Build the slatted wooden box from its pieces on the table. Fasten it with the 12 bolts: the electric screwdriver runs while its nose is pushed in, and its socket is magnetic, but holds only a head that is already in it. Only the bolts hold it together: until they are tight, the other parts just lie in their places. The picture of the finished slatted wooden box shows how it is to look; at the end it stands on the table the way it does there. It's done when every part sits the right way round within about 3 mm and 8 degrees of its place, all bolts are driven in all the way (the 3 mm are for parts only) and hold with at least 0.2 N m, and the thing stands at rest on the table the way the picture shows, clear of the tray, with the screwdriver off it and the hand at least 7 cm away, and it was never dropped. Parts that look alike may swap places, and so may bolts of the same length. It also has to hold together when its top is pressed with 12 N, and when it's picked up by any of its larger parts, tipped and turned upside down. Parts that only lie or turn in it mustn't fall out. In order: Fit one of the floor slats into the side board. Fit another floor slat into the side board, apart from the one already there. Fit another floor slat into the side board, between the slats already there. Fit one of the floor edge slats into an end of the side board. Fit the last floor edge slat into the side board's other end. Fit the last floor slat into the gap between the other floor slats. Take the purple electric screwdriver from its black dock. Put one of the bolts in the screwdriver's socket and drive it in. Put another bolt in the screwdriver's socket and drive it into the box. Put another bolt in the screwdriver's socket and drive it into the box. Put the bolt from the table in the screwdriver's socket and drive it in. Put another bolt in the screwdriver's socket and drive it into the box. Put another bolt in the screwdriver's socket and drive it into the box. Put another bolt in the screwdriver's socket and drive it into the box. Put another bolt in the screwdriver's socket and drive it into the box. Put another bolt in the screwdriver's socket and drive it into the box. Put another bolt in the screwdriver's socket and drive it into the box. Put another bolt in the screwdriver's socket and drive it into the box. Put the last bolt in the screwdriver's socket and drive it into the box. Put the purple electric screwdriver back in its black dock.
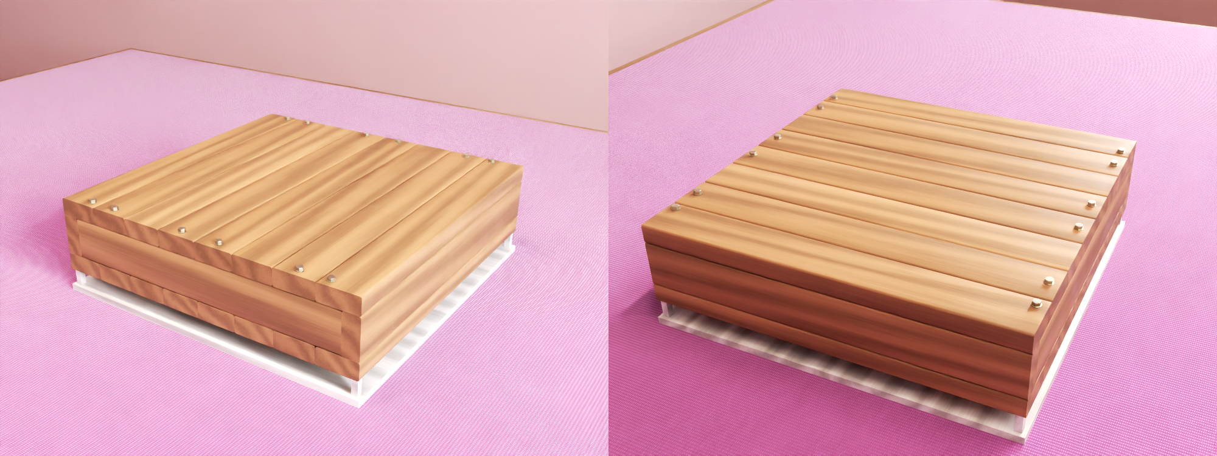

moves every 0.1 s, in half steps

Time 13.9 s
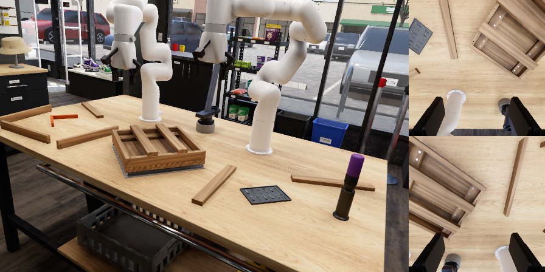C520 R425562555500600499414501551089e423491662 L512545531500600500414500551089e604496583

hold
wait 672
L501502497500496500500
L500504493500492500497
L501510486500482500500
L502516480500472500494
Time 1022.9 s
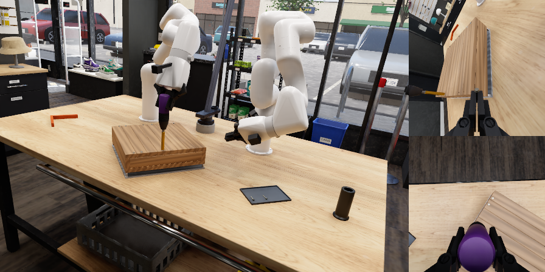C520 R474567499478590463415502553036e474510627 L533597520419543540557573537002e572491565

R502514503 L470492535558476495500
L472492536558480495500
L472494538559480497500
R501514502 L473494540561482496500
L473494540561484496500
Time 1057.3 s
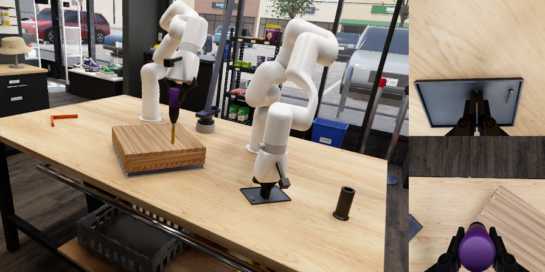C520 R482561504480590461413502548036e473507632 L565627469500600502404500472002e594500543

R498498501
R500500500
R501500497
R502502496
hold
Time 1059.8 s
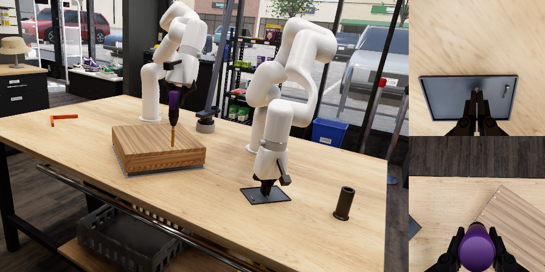C520 R482564503480590461413502548036e474507631 L564624469499600502405500470002e593498544

R500514500 L496460505504480507500
R500514500 L494458509508470509500
R498512501 L486462516512460512500
R501516502 L487464522514450512500
R501514502 L484468528517444516500
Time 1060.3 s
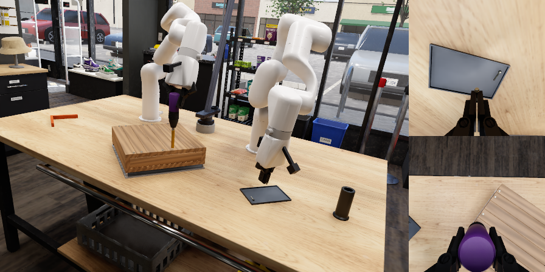C520 R482566503480590461413502549036e475508631 L562614473488599508421496439002e589495552

R501514502 L480472533518442515500
L479476534523440514500
L477478535524442513500
L480482536526442512500
R499514503 L476484538528444511500
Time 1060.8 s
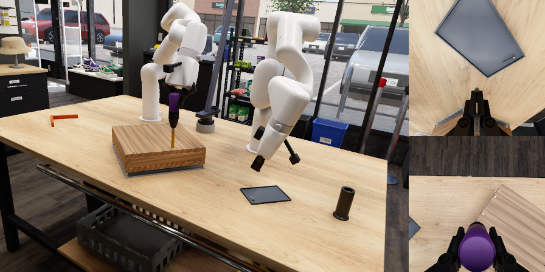C520 R482566503480590461413502548036e475508631 L555608482470594517462505408002e579492560

L479486539530444510500
L481484538531444509500
R501514502 L480486536533446508500
L479488534536448509500
R503514501 L478490537537450508500
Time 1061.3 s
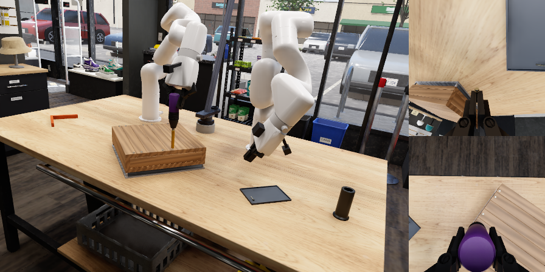C520 R482566504480590461413502548036e475508631 L550604492453585524509532406002e572491564

L476490538541450506500
L475490539543452505500e484500505
R501514502 L477490540544452503500
L476490541544454504500
R501514502 L477490540546456502500
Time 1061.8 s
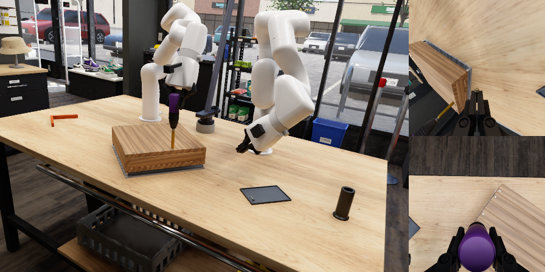C520 R482566503480590461413502548036e475508631 L543601502439573531543564436002e568491566

L475492539548458501500
R503514501 L476492538549460500500
L476492538549462500500
L476492538552462501500
R501514502 L474490534551466499500
